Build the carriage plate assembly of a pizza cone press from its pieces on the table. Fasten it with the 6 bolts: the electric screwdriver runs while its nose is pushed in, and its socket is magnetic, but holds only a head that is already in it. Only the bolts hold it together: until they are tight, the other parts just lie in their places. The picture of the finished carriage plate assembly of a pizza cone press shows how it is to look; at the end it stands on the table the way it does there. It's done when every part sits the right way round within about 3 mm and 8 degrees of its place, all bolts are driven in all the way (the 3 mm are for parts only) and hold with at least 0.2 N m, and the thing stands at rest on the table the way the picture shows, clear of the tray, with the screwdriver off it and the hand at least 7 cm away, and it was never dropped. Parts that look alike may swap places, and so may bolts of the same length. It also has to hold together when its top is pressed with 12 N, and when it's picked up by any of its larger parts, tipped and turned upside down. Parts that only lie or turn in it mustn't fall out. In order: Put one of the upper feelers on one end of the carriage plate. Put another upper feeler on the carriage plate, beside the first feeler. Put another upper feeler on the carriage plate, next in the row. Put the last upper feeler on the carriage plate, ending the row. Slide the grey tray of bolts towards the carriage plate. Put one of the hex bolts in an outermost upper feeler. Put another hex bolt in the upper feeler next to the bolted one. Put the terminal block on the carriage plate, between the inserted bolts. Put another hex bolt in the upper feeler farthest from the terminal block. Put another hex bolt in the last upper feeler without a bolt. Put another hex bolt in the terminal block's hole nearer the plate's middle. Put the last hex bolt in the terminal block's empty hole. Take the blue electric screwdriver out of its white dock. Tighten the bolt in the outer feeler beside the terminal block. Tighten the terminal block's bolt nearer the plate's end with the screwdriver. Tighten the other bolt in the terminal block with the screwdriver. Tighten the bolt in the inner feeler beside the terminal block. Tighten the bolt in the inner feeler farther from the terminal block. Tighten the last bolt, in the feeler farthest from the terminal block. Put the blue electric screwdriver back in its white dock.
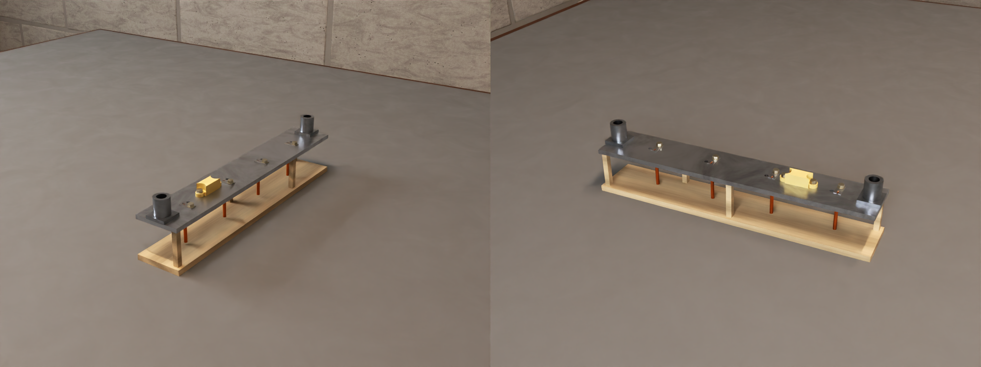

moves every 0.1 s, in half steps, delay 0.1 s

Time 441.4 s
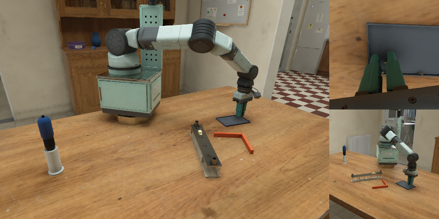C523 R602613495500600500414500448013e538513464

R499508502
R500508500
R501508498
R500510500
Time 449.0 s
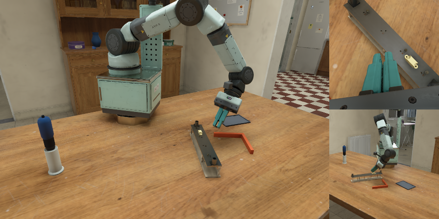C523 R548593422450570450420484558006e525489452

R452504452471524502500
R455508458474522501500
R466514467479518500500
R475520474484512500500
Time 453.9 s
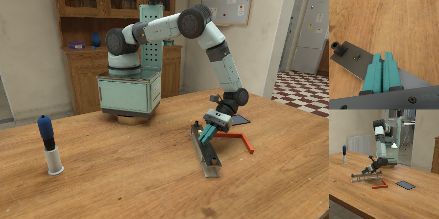C523 R536601411438557446434499575006e528500450

hold
R501500503
R498500503
R496500500
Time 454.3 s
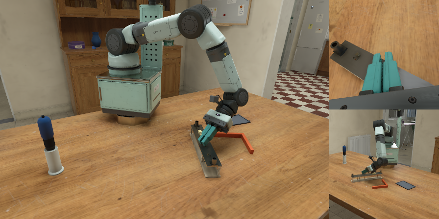C523 R536601411438557446434499575006e528499450

R498500496497500501500
R499500497494500506500
R500500500488500514500
R502498501481500521500
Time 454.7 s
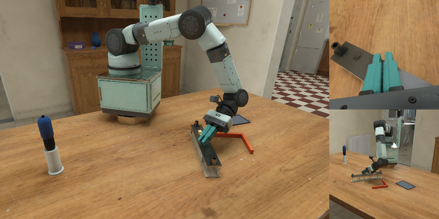C523 R536601411436552443434500575006e530502451

R502498504479500525500
R502498504479500525500
R504498505479500525500
R504500505479500525500
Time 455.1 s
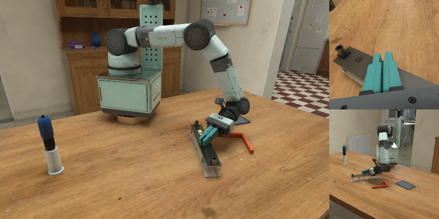C523 R537600411429531437434499575006e536514458

R502500504482500520500
R502502501490498510500
R501504498
R501506498
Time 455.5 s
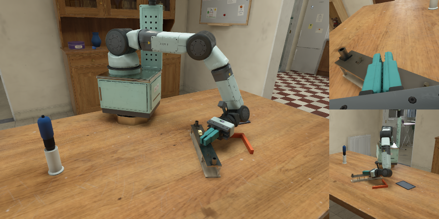C523 R537601412427519435433500575006e538521461

R500504500
R499504502
hold
R500504504
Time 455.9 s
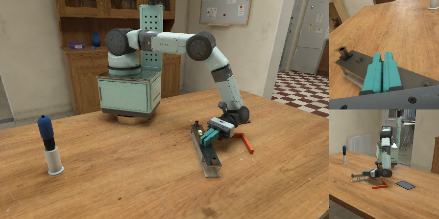C523 R538601412427519434433500575006e538522461

hold
R500504504
hold
hold
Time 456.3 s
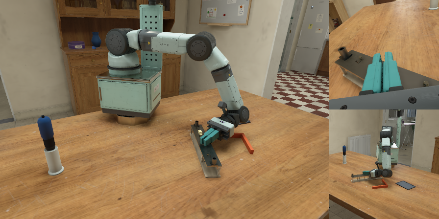C523 R538601412427519435433500575006e538522462

R500504500
hold
hold
hold
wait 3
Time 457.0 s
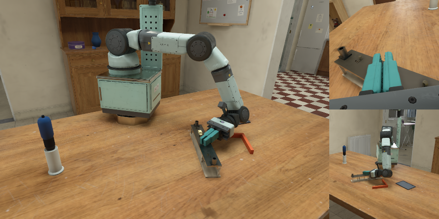C523 R538601412427519435433500575006e538522462

hold
R500502500
hold
R500500500
R500500500500500500514
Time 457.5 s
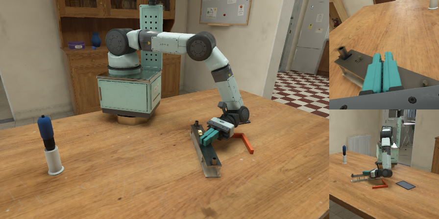C523 R538601412427519435433500575006e538521461

R500500500500500500504
hold
hold
hold
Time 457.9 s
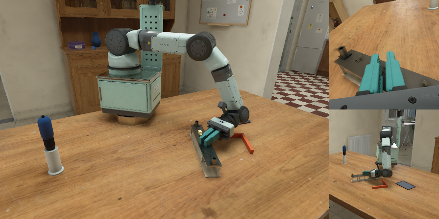C523 R538601412427519435433500575010e538521461

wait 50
R500494500
R502484501500500500530
R507478508505496496500
R516474521509492492500
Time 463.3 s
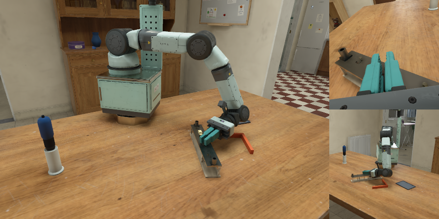C523 R538599412427519434433499574018e538518462

R524478535515486486500
R530482547520480481500e492424509
R538486559525476477500
R543490566530472476500
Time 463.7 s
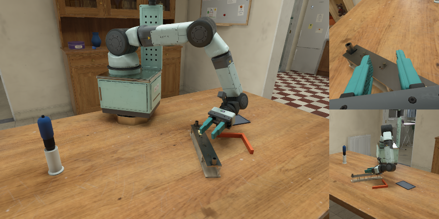C523 R543595420439535430424499565040e536502464

R545494570535470476500
R546496572536470477500
R547498575537470480500
R549500576538470482500
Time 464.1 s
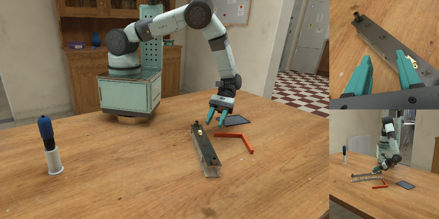C523 R553593435463562431412500547040e532487466

R546502577538470485500
R546504577538470485500
R545506579539468488500
R542508579540468491500
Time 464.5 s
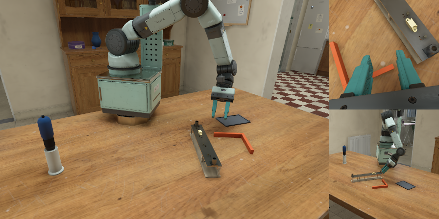C523 R563594452485582445403500526040e527479465

R541510581541468493500e485498470
R540514583541468496500
R539518580539468500500
R540520583538468501500
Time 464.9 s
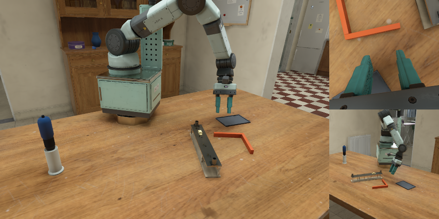C523 R572596469499595470400500502040e525481459

R538522582536468502500
R536528578531470502500
R529532570526474503500
R524534560519478504500
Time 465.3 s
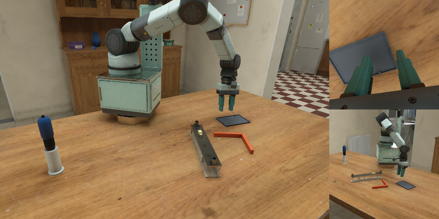C523 R580602486501600494402500479040e528491456

R519534543510484503500
R512536532504488500500
R505530515
R503524506500498500500
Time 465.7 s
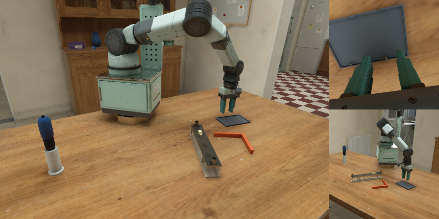C523 R583609495500600501405500469040e532499458

R502514501
hold
R500500500
hold
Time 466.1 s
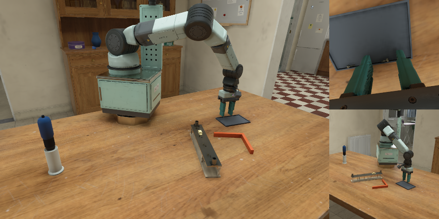C523 R584611495500600500405500469040e533500458

R500500500
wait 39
R500502500500500500482
R500506500
R500508500
R500508500
R500508500
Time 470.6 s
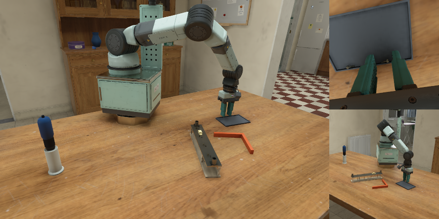C523 R584613495500600500405500468022e533501458

R500508500
R500510500
R501510498
R501510498
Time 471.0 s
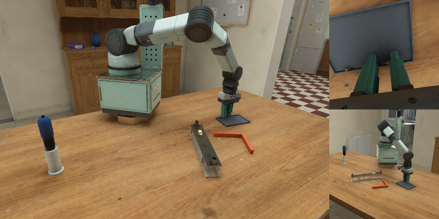C523 R584615495500600500405500468022e534503459

R500508500
R500508500
R502506501
R502506501
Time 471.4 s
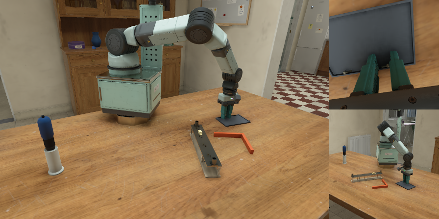C523 R584616495500600500405500469022e534504459

R499504502
R499504502e500506496
R500500500
hold
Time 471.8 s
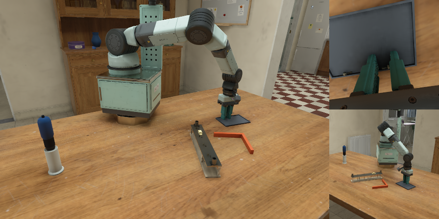C523 R584617495500600500405500468022e534505458

hold
hold
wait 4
R499500502500500500478
hold
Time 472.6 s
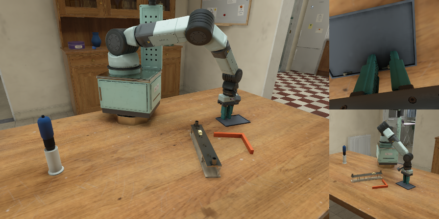C523 R584617495500600500405500469020e534505458

R500502500
hold
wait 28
R498498499
R498494499
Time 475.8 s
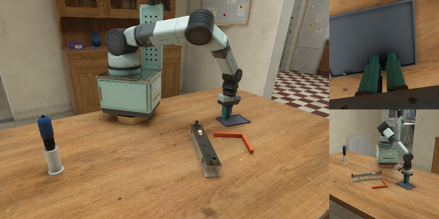C523 R584617495500600500405500468013e534505458

R501488498
R501482498
R503480490
R507484479
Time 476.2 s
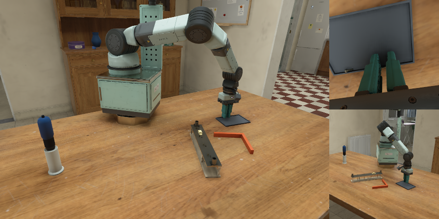C523 R584613494500600500405500468013e533502458

R509492473
R509500473
R506508481498498499500
R503514490
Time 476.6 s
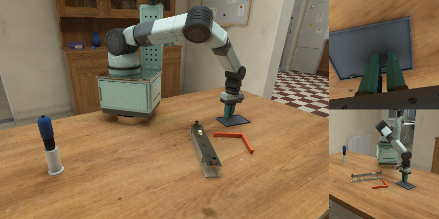C523 R585613489500600500405500468013e532503455

R502514497
R501510498
R500506500
R500502500
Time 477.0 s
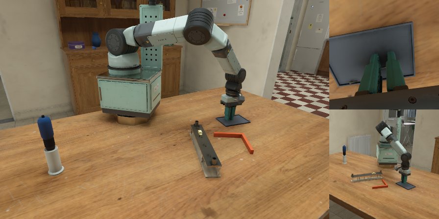C523 R586615489500600500405500468013e533504455

hold
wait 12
R500502500
R500504500
R500506500
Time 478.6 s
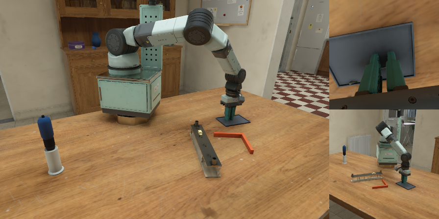C523 R586616489500600500405500468013e533505455

hold
R500504500
R500506500
R500506500
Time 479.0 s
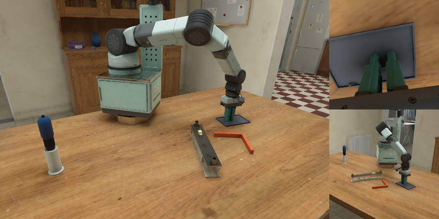C523 R586617489500600500405500468013e533505456

R500500500
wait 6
R500500500500500500515
R500500500500500500509
hold
hold
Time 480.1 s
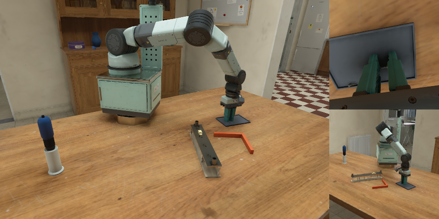C523 R586617489500600500405500468028e533505456

hold
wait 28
R500498500
R500492500
R502484501
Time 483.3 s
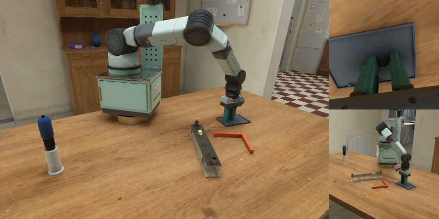C523 R586616489500600500405500468022e533505456

R504478505
R512476511500500500518
R523474520
R531478527
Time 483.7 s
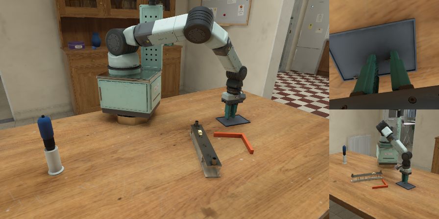C523 R588611491500600500405500468023e533503457

R537482533
R535490532
R533496531
R529504526
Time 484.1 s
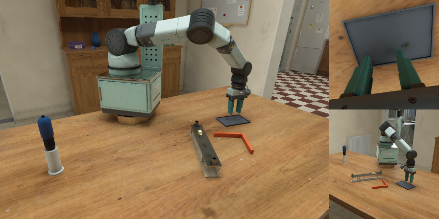C523 R596609498500600500405500468040e537505464

R521508519
R514510512
R506512506
R501510503
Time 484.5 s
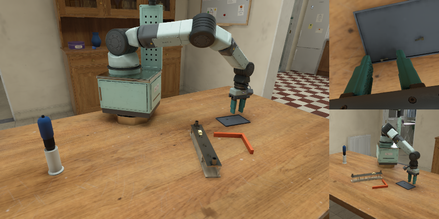C523 R599611500500600500405500468040e539509467

hold
hold
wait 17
R500502500502500501482
hold
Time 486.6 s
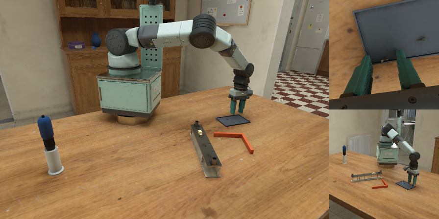C523 R599611501500600500405500468040e539509467

R501504498
R501506498
R500508500
R502508501
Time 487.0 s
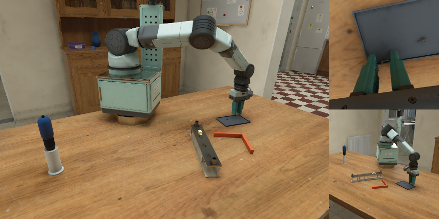C523 R599612500500600500405500468022e539510467

R502508501
R500508500
R500508500
R500508500
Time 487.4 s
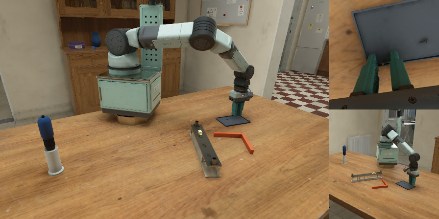C523 R599614500500600500405500468022e539511467

R500508500
R500508500
R498508499
R498508499
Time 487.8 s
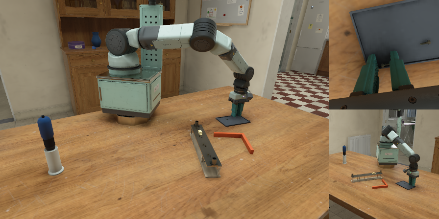C523 R599616501500600500405500468022e539512467

R500506500
R500506500
R500504500
R500506500
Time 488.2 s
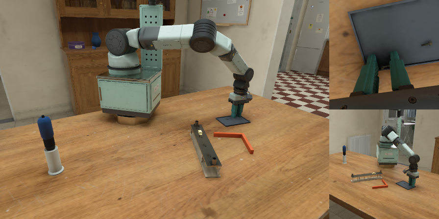C523 R599617501500600500405500468022e540513468

R500500500
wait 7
R500500500500500500478
hold
hold
hold
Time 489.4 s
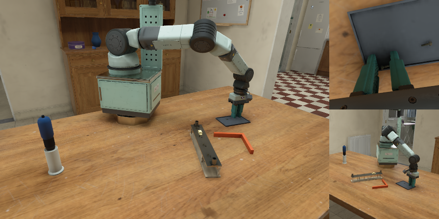C523 R599617501500600500405500468014e540513468

hold
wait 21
R500496500
R500492500
R501484498
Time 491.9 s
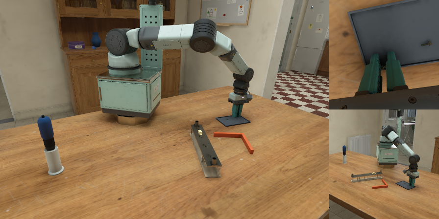C523 R599616501500600500405500468013e540512468

R499480495
R496480484
R493486473
R493496468
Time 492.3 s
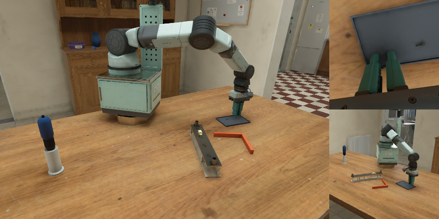C523 R598612497500600500405500468013e538509465

R492502470
R495510481
R499516490
R499516497
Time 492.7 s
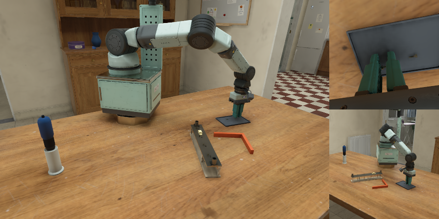C523 R597614493500600501405500468013e537510462

R500510500
R500506500
hold
hold
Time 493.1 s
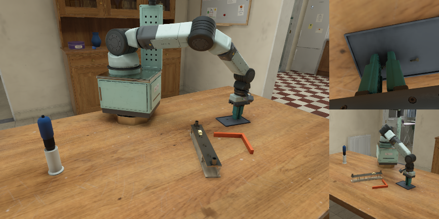C523 R597616493500600500405500468013e537511462

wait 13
R500502500
R500504500
R500506500
hold
R500504500
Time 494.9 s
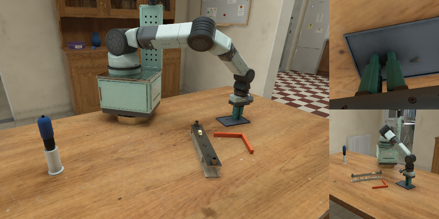C523 R597617493500600500405500468013e537511462

R501504498
R500506500
R500500500
hold
hold
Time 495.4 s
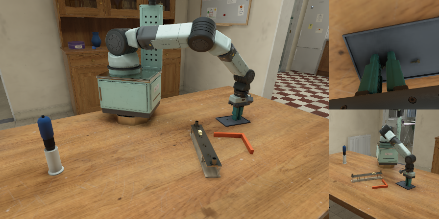C523 R597617493500600500405500468013e537511463

hold
hold
hold
R500500500500500500514
R500500500498500499509
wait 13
